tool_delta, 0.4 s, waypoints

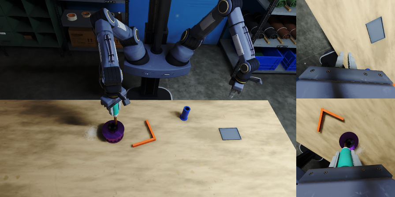R -96 773 554, 0 100 0, -66 0 -75, 35. L 556 835 748, 0 100 0, -45 0 -90, 14. Base. Camera 987, 6 77 63, 100 -8 0

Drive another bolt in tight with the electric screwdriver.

R499508472500500500465 L500499500500500500500 B500500500
